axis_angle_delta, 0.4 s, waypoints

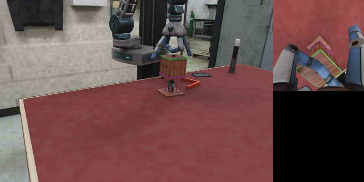R 225 478 970, 0 0 -100, -34 -94 0, 0, tips 0 -7 126, 105 0 152, 0 6 126, -105 0 152. Base. Camera 1063 1078 1169, -66 -66 -36, -71 70 2

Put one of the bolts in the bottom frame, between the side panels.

position: -1.6 -0.9 0.1; rotation: -0.16 -0.04 -0.99 0.3; thumb: 0.0 0.0 0.0; index: 0.0 0.0 0.1; middle: 0.0 -0.2 -0.1; ring: 0.0 0.0 0.1
base: 0.0 0.0 0.0
